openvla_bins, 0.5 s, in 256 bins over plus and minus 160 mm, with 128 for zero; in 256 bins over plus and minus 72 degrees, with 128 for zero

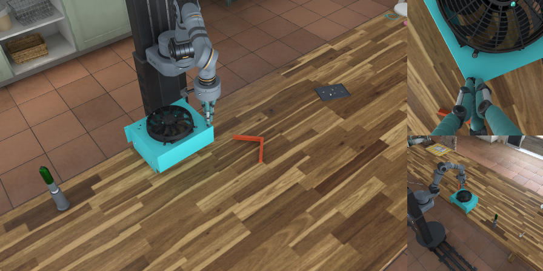R 20 -65 1499, 3 69 72, -82 -39 41, 5. Base. Camera 1205, -4 -69 -72

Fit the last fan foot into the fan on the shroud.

113 99 100 129 142 143 0 128 128 128
